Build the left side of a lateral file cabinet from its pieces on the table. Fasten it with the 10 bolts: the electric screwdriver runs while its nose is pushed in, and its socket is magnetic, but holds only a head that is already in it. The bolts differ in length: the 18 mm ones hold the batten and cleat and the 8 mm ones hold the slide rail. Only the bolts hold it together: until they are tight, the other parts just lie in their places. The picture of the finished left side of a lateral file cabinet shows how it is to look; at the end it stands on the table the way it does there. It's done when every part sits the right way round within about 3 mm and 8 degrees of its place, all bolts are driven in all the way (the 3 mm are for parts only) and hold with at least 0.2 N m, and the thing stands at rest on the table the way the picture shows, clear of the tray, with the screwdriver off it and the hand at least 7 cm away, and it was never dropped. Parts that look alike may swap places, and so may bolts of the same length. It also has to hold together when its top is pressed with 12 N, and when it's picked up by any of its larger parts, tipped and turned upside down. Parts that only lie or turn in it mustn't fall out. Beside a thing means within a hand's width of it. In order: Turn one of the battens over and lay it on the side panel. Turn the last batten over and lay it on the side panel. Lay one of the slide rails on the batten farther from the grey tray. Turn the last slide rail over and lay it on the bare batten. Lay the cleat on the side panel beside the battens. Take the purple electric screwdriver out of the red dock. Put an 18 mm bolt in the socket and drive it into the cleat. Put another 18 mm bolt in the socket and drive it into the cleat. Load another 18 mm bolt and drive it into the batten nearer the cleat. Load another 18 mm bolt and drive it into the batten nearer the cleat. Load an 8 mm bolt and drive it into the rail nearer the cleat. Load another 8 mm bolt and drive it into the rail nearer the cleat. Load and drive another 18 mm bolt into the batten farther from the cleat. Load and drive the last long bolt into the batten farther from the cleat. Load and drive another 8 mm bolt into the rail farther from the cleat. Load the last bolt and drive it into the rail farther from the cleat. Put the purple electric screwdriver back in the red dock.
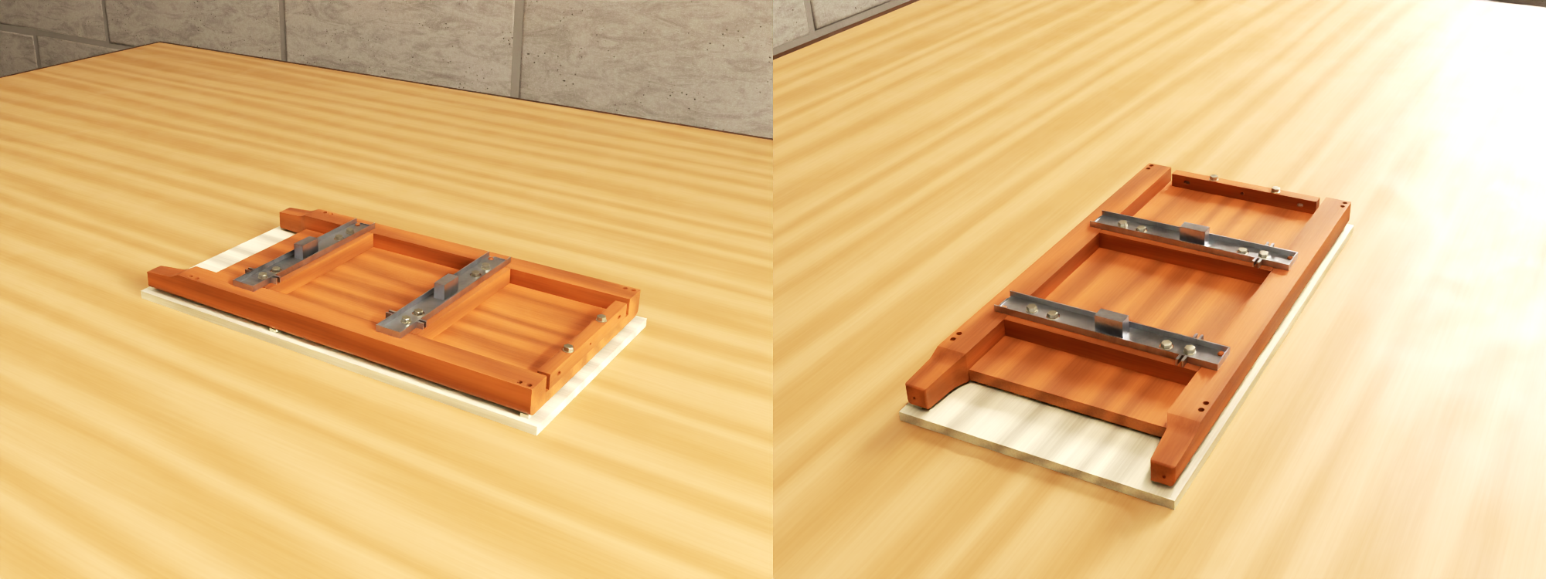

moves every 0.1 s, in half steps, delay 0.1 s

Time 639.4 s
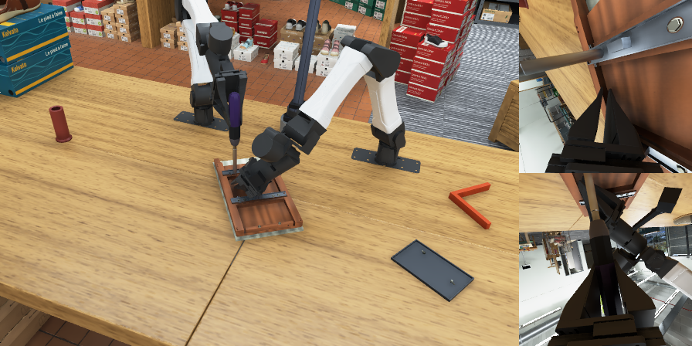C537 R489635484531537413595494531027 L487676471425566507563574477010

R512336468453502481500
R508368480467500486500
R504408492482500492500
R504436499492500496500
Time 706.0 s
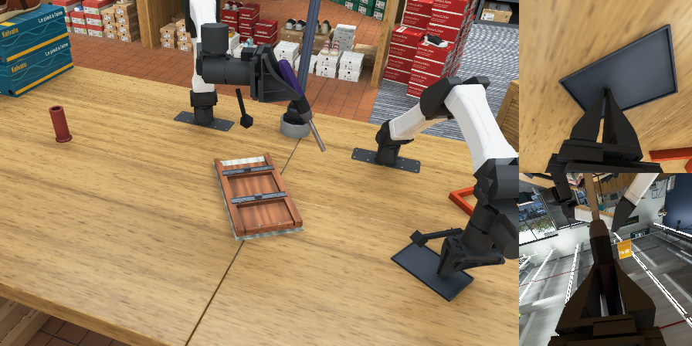C537 R525600459598492480519495598027 L603681403500600501493499600010

hold
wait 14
L503498497500498500503
L508484499500492500503
L514476497497486499493
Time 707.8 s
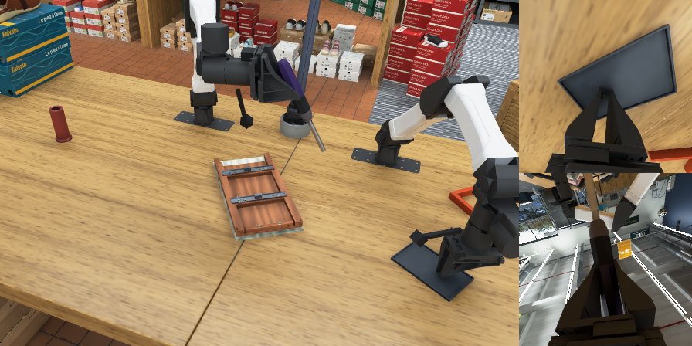C537 R525600459598492480519495598027 L603681404500600502493498600016

L522480496497482499500
L522486496496482499500
L515490499496488499500
L506490500497494499500
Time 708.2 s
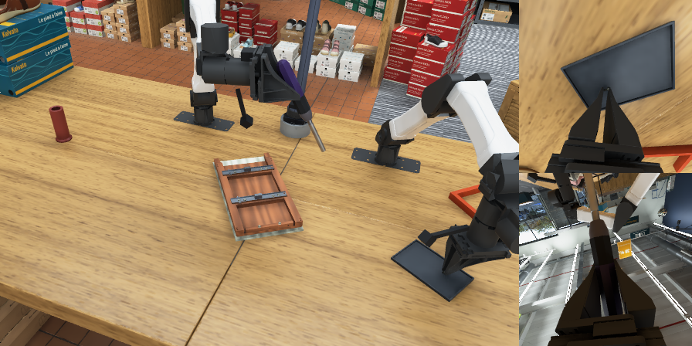C537 R525600459598492480519495598027 L606679403500600501482499598008

hold
hold
hold
hold
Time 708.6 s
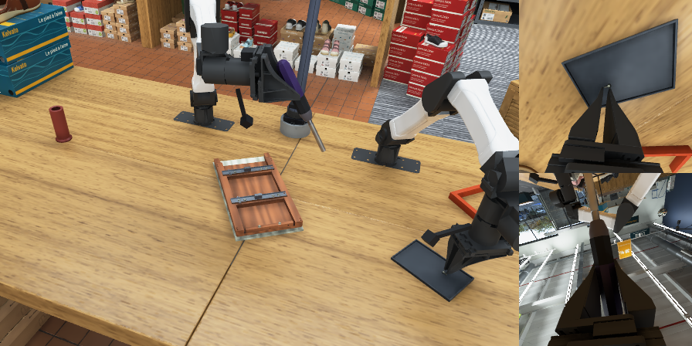C537 R525600459598492480519495598027 L607679404500600501480499598008

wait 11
L501486497498508501500
L499478498500520500500
L497482497500540500500
L502498499500560500500
L501512502503572501500
